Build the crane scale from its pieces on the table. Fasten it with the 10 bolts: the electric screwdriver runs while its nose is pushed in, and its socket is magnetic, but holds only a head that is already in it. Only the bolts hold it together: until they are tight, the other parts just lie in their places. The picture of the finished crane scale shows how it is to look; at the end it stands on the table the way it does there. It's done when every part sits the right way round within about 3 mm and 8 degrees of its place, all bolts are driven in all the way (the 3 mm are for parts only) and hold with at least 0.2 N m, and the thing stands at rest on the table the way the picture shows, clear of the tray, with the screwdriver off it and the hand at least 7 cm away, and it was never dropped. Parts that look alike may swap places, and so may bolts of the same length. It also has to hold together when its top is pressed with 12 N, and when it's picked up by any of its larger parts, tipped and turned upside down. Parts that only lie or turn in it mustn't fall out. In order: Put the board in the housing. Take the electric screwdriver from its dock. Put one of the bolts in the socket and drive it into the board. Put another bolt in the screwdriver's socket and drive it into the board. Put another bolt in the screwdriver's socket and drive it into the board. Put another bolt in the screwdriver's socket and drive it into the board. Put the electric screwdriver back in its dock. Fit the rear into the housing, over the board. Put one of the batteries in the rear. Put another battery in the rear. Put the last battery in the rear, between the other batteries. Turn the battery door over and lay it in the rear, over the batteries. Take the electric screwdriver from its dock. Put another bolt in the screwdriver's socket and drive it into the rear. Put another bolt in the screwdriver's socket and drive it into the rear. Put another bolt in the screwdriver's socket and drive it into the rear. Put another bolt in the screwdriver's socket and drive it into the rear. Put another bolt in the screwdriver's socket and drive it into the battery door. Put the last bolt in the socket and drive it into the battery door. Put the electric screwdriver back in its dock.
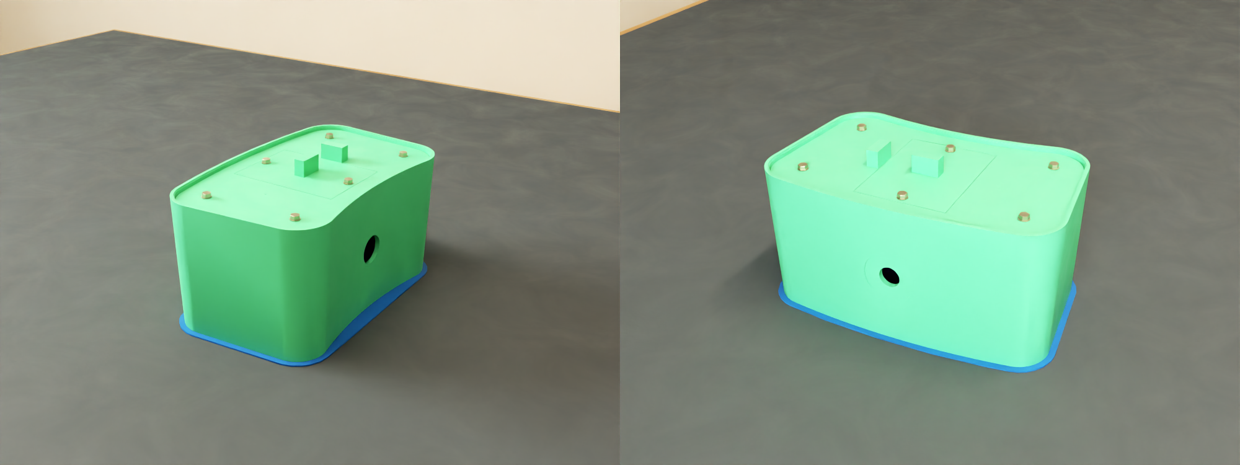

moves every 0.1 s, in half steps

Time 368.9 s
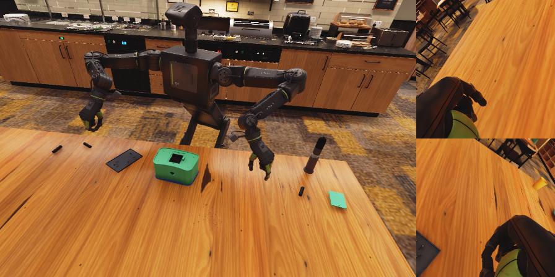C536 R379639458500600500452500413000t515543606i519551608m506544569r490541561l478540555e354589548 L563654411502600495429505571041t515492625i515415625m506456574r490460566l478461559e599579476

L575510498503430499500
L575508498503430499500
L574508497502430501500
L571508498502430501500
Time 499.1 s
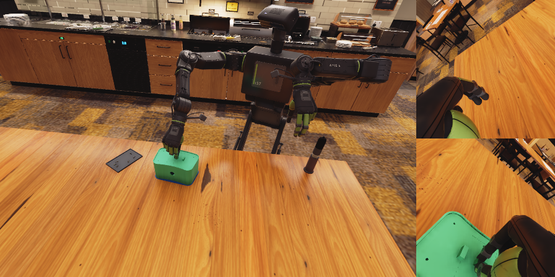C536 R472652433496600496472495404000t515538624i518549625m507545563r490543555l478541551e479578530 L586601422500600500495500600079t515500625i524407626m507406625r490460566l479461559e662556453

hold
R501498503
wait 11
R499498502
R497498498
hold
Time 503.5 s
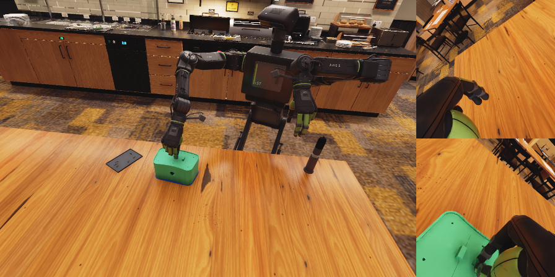C536 R472652433496600496472495404000t515536624i518548624m507545563r490543555l479541551e479579530 L586601422500600500495500600079t515500625i524407626m507406625r490460566l479461559e662556453

R503498499
R504498500i500494498
R503496502
R502498504
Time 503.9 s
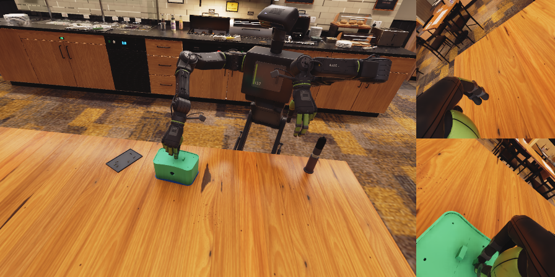C536 R472652433496600496472495404000t515537624i517548625m507545563r490543555l479541551e479579530 L586601422500600500495500600079t515500625i524407626m507406625r490460566l479461559e662556453

R502498504i501493497
R500498504
R498498503
R496500502
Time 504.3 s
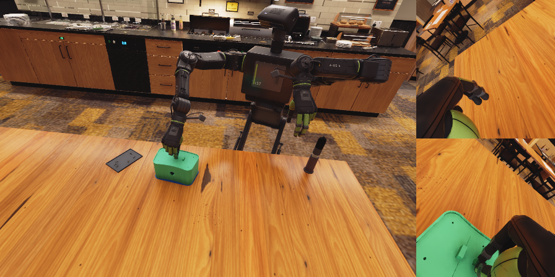C536 R472652433496600496472495404000t515537624i517549625m507545563r490543555l479541551e479579530 L586601422500600500495500600079t515500625i524407626m507406625r490460566l479461559e663556453

hold
R500500500
hold
R502500501
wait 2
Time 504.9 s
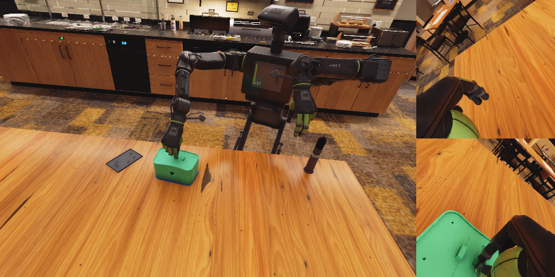C536 R472652433496600496472495404000t515537624i517548624m507545563r490543555l479541551e479579530 L586601422500600500495500600079t515500625i524407626m507406625r490460566l479461559e662556453

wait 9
R500498500
R498498499
R498500499
R499500497
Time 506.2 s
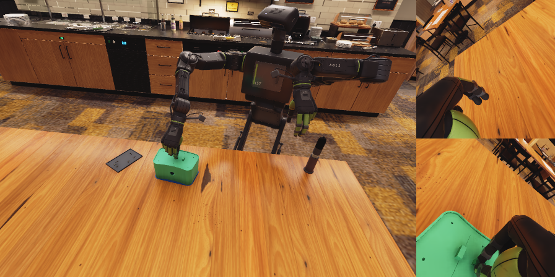C536 R471652432496600496472495404000t515536624i517548624m507545563r490543555l479541551e479579530 L586601422500600500495500600079t515500625i524407626m507406625r490460566l479461559e662556453

R501498498499500502500
R503498499
R503498502
R504498505
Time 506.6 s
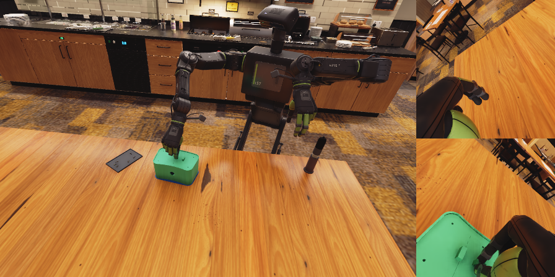C536 R472652432496600496472495404000t515536624i517548624m507545563r490543555l478541551e479579530 L586601422500600500495500600079t515500625i524407626m507406625r490460566l479461559e662556453

R501498505
R500498504
R498498503
R496498502
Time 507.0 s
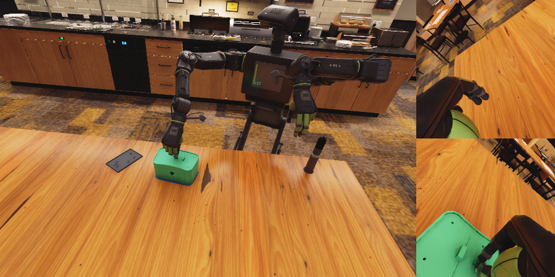C536 R472652433496600496472495404000t515537624i517549625m507545563r490543555l479541551e479579530 L586601422500600500495500600079t515500625i524407626m507406625r490460566l479461559e663556453

R497500501
R500500500
hold
hold
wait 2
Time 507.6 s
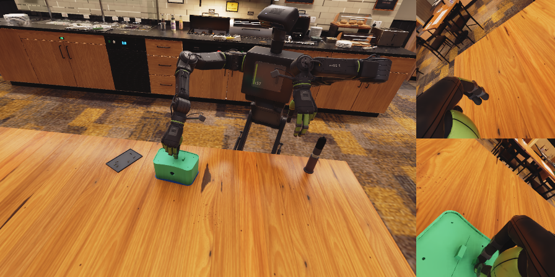C536 R471652433496600496472495404000t515536624i517548624m507545563r490543555l479541551e479579530 L586601422500600500495500600079t515500625i524407626m507406625r490460566l479461559e662556453

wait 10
R500498500
R498498499
R498500499
R499500497i501494498
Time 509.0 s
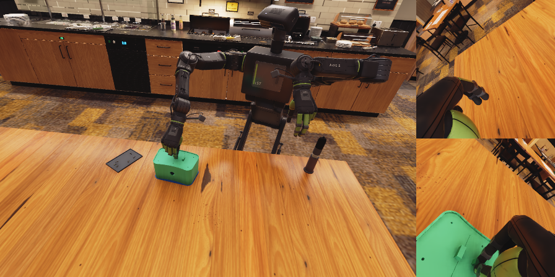C536 R471652432496600496472495404000t515536624i517547624m507545563r490543555l479541551e479579530 L586601422500600500495500600079t515500625i524407626m507406625r490460566l479461559e662556453

R501500498
R504498500
hold
R502500504t501513497i501492497
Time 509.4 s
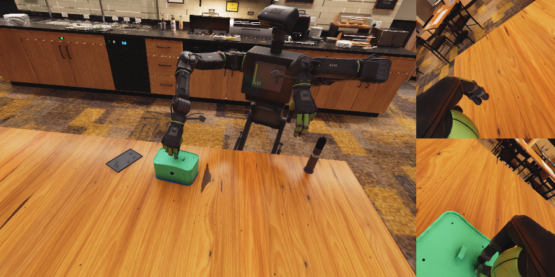C536 R472652432496600496472495404000t515536624i517547624m507545563r490543555l479541551e479579530 L586601422500600500495500600079t515500625i524407626m507406625r490460566l479461559e662556453

hold
R500500504
R498500503
R496500502t501512496i502491496
R497500501
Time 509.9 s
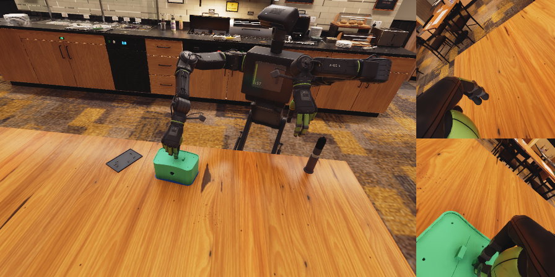C536 R472652433496600496472495404000t515536625i517548625m507545563r490543555l478541551e479579530 L587601422500600500495500600079t515500625i524407626m507406625r490460566l479461559e662556453

Ri501494498r499500501
R500500500t501513496i501491496
hold
R500502500i501493497r500501500
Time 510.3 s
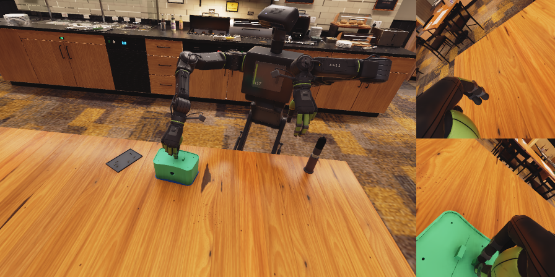C536 R471652433496600496472495404000t514536625i517548624m507545563r490543556l478541551e479579530 L587601422500600500495500600079t515500625i524407626m507406625r490460566l479461559e662556453

Ri502491496
Rt501512497i501492497
Rt501506499i500499499m500500501r500499501l500500501
Rt500499500i499504500m500499503r500498502l500499502
Rt500493499i498514501m500499505r500498504l501499504
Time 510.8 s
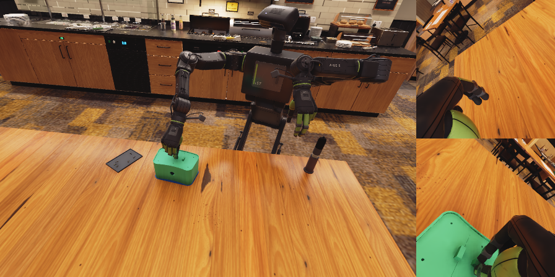C536 R471652432496600496472495404000t514534625i517550624m507545565r490542558l478541553e479579530 L586601422500600500495500600079t515500625i524407626m507406625r490460566l479461559e662556453

Rt501490499i498518501m500498507r500499505l501498505
Rt501491499i498513501m500499507r500499506l501499505
Rr500499505l500499504
Rm499500503
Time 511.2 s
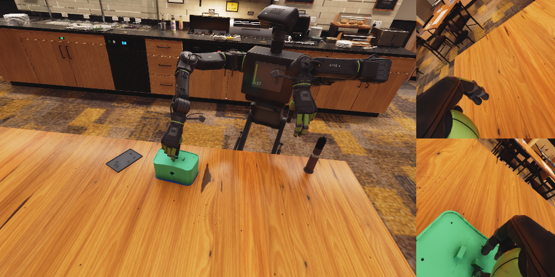C536 R471652432496600496472495404013t515526624i515565625m507543573r490540565l479539558e479579530 L586601422500600500495500600079t515500625i524407626m507406625r490460566l479461559e662556453

Rt500500501r500500502
Rt500500501
Rt500501501m500500501
Rt500502500
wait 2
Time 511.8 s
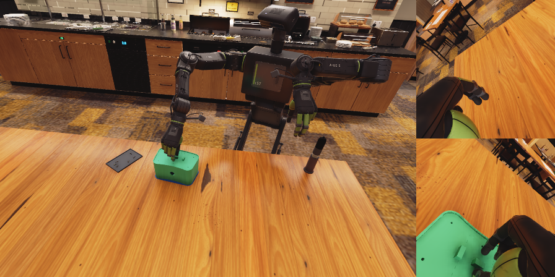C536 R471652433496600496472495404011t515528624i515565626m506543574r490540566l478539559e479579530 L586601422500600500495500600079t515500625i524407626m507406625r490460566l479461559e662556453

R502492501
R502476501
R502464501
R501462503
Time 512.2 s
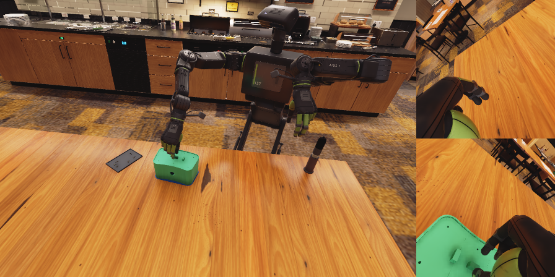C536 R471648432496600496472495404011t515528624i515565626m506543574r490540566l478539559e479577531 L586601422500600500495500600079t515500625i524407626m507406625r490460566l479461559e662556453

R502472501
R502486501l500500501
hold
hold
hold
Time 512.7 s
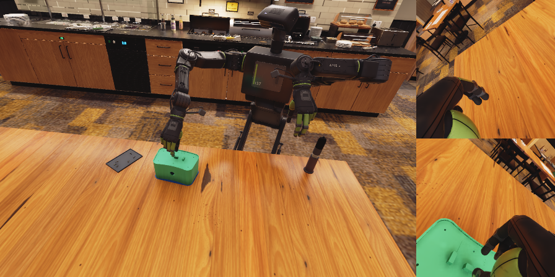C536 R471645432496600496472495404011t515528624i515565626m506543574r490540566l478539560e479576531 L586601422500600500495500600079t515500625i524407626m507406625r490460566l479461559e663556453

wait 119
R502496501
R501484503
R502470504
R502476504
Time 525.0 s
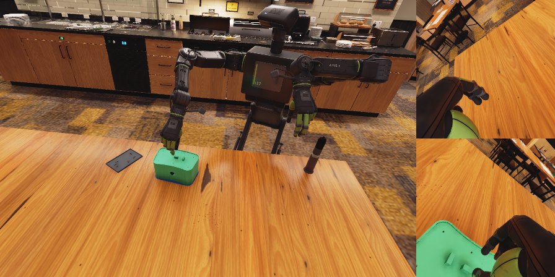C536 R471642432496600496472494404011t515528624i515565626m506543574r490540566l478539560e478575532 L586601422500600500495500600079t515500625i524407626m507406625r490460566l479461559e663556453

hold
R502498501
hold
hold
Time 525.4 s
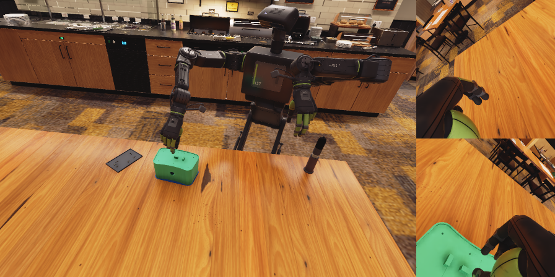C536 R471641432496600496472495404011t515528624i515565626m506543574r490540566l478539560e478574532 L586601422500600500495500600079t515500625i524407626m507406625r490460566l479461559e663556453

R501498503 B500497501
B501491503
B502484506
B503477509
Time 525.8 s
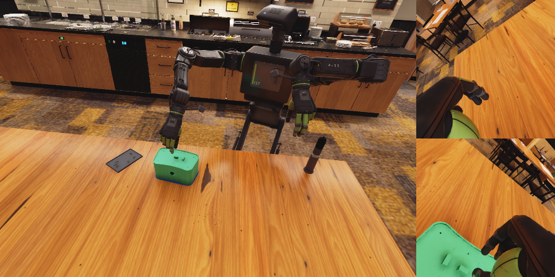C536 R470641432495600496473495404011t515528624i515565626m506543574r490540566l478539560e475575532 L585601423499600500494500600079t515500625i524407626m507406625r490460566l479461559e660556455

B503470511
B504463513
B505457515
B506452517
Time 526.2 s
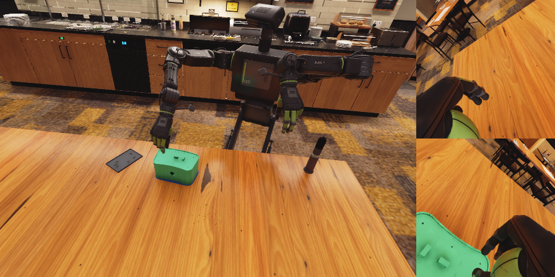C536 R459641433496600495477495403011t515528624i515565626m506543574r490540566l478539560e461575533 L575601428500600500490500599079t515500625i524407626m507406625r490460566l479461559e649556463

B506448519
B507444521
B507440522
B508437523
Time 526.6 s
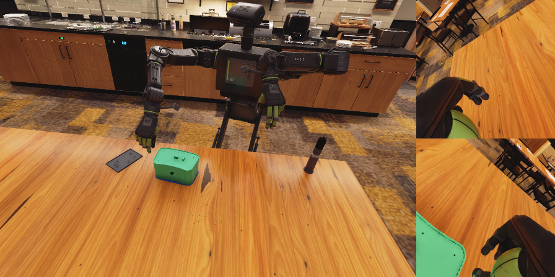C536 R444641432496600495483495402011t515528624i515565626m506543574r490540566l478539560e440575532 L560601435499600500483500599079t515500625i524407626m507406625r490460566l479461559e632556474

B508436523
B508435523
B508435524
B508436524
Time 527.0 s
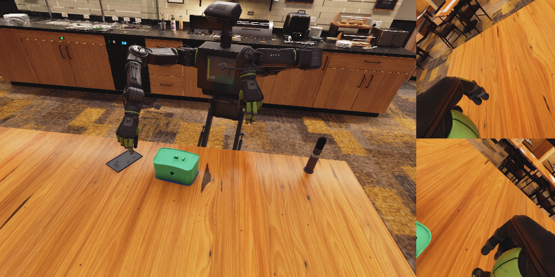C536 R428641431496600495489495401011t515528624i515565626m506543574r490540566l478539560e414575530 L543601441500600500477500597079t515500625i524407626m507406625r490460566l479461559e610556486

B508438523
B507440522
B507443521
B506447519
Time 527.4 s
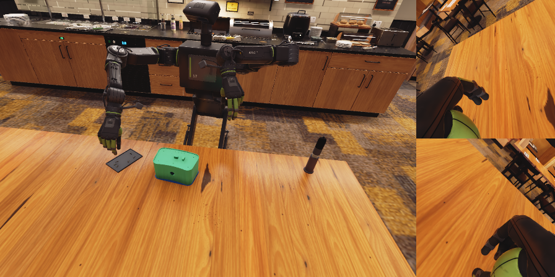C536 R409641428497600495497495400011t515528624i515565626m506543574r490540566l478539560e391575526 L523601447500600500470500595079t515500625i524407626m507406625r490460566l479461559e589556496

B506451517
B505457516
B504463514
B503469511
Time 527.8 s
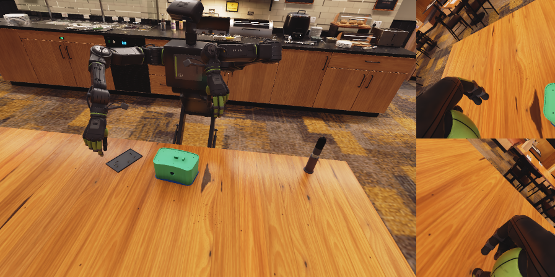C536 R397641426497600495502495400011t515528624i515565626m506543574r490540566l478539560e374574523 L510601450500600500465500594079t515500625i524407626m507406625r490460566l479461559e574556503

B503475509
B502483506
B501490504
hold
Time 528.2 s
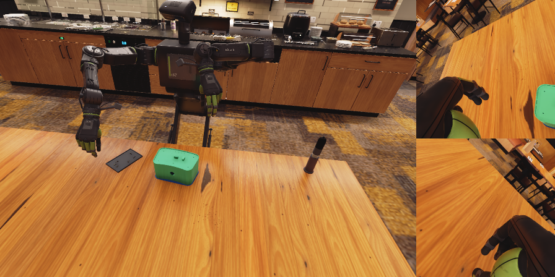C536 R392641424497600495504495400011t515528624i515565626m506543574r490540566l478539560e367574521 L504601451500600500463500593079t515500625i524407626m507406625r490460566l479461559e567556505

hold
hold
hold
hold
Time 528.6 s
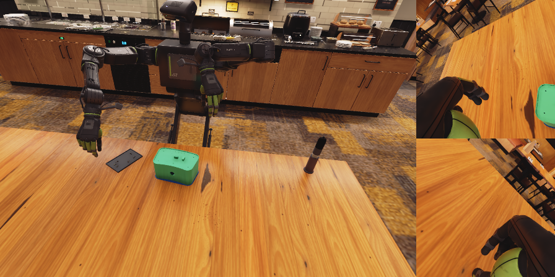C536 R393641424497600494504495400011t515528624i515565626m506543574r490540566l478539560e367574521 L505601451500600500463500593079t515500625i524407626m507406625r490460566l479461559e567556505

hold
hold
hold
hold
hold
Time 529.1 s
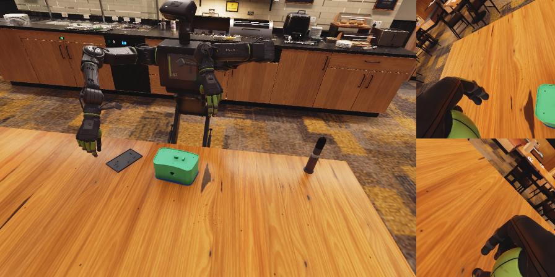C536 R393641424497600495504495400011t515528624i515565626m506543574r490540566l478539560e367575521 L505601451500600500463500593079t515500625i524407626m507406625r490460566l479461559e567556505

Lt500499500
Lt517490501i500503498m499501499r500500501
Lt543467495i499509492m499504496r500498509l499500504
Lt555440478i499511484m499505493r498490524l497496514
Lt536423460i500509483m499507488r497472534l493487523
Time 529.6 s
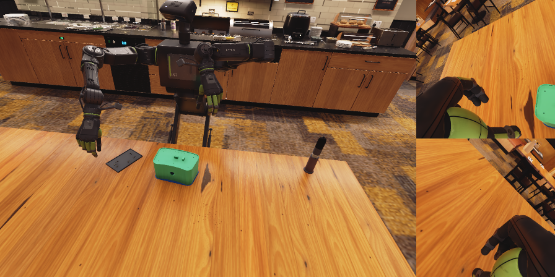C536 R393641424497600494504495400011t515528624i515565626m506543574r490540566l478539560e367575521 L505601451500600500463500593042t557471621i523417617m506411621r490458576l478461565e567556505

Lt510436461i500502490m499503492r495467529l491474525
Lt494462474i500499495r498478514l491476517
Li500499497m500501497r501488505l494486507
Lt494494497i500500498r501493502l498493502
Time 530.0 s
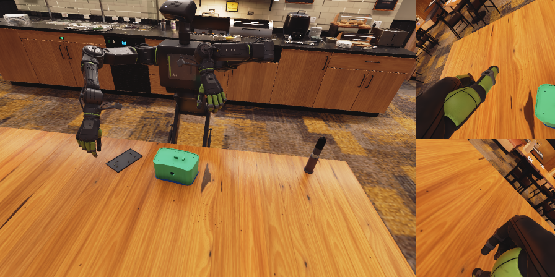C536 R393641424497600494504495400011t515528624i515565626m506543574r490540566l478539560e367575521 L505601451500600500463500593000t568408581i523419606m505414613r486427605l469434590e567556505

Lt496497499l499497501
Rt500496501i500506501 Lr500497500
Rt500484502i499519502 Lt499499499
Rt500470501i500532500
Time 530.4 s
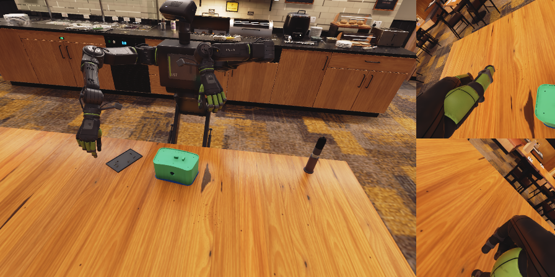C536 R393641424497600494504495400019t515523626i515572627m506543574r490540566l478539560e367574521 L505601451500600500463500593000t565405580i523419605m505416611r487422606l468432591e567556505

Rt500466498i500533497
Rt500474496i501522496
hold
hold
